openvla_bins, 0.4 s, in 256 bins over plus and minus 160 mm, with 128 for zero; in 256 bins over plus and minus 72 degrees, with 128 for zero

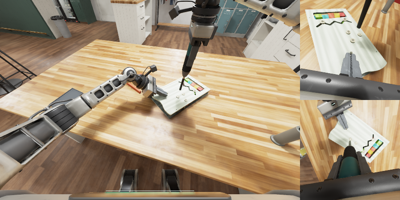R 150 -151 387, 0 64 77, 17 -76 63, 34. L 77 -31 539, 82 37 43, 0 76 -65, 2. Base. Head 0 50. Camera 451, 0 -64 -77

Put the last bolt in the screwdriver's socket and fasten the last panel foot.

78 138 87 128 128 128 1 109 136 83 128 152 107 0 128 128 128 128 128
